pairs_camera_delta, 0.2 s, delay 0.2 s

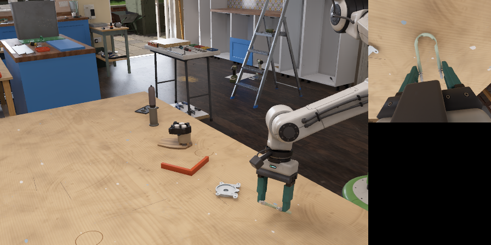R 241 213 992, -3 97 26, 76 19 -62, 62. Base. Camera 645, -4 -93 -36

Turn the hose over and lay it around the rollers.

position x=+4 y=-19 z=-1 rotation rx=-14.0 ry=-3.7 rz=+11.1 grip=-5 | base forward=+0 left=+0 turn_left=+0.0
